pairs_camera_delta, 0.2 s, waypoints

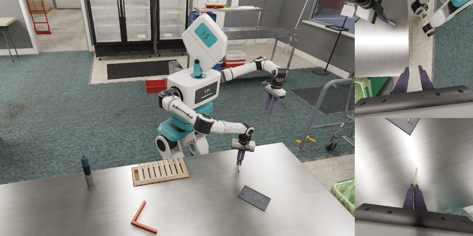R 380 276 1447, -2 84 55, -98 -14 17, 4. L 589 -49 1507, -3 83 56, -36 -53 77, 32. Base. Camera 1035, 3 -83 -55

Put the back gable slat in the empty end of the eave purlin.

R: position x=+0 y=+0 z=+0 rotation rx=-0.2 ry=+0.2 rz=-0.4 grip=-4 | L: position x=+0 y=+0 z=+0 | base forward=+0 left=+0 turn_left=+0.0
